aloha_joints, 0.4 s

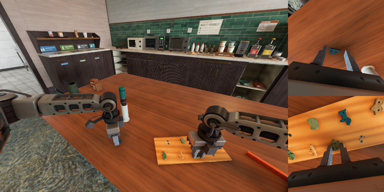R joints 87 29 -100 99 -95 79 48, 430 -88 19, 0 0 -100, 40 -92 0, 22. L joints 77 68 -89 120 -100 83 0, 368 276 27, 0 0 -100, 79 61 0, 51. Torso joints 310. Base. Head 22 31. Camera 124 33 447, 80 32 -51, 37 -93 0
[1.343, 1.182, -1.550, 2.088, -1.742, 1.449, 0.006, 0.46, 1.519, 0.504, -1.752, 1.733, -1.650, 1.377, 0.834, 0.20, 0.310, 0.000, 0.000, 0.000, 0.380, 0.533]

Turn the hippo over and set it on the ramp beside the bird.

[1.344, 1.182, -1.550, 2.088, -1.742, 1.449, 0.006, 0.46, 1.521, 0.504, -1.751, 1.734, -1.648, 1.379, 0.834, 0.38, 0.310, 0.000, 0.000, 0.000, 0.379, 0.533]
